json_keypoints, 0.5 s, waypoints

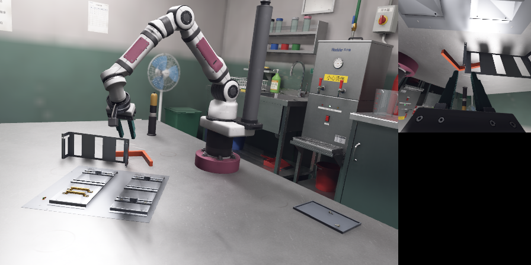R 323 -103 115, -39 -47 -79, 77 -64 0, 30. Camera 711 862 376, -57 -79 -22, -82 56 10
{"arm": {"points": [370.0, -46.2, 210.3, 304.0, -86.4, 115.1, 342.5, -118.7, 115.3]}}

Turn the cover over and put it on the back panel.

{"arm": {"points": [373.6, -97.4, 287.3, 325.0, -111.6, 174.8, 368.9, -148.4, 175.0]}}
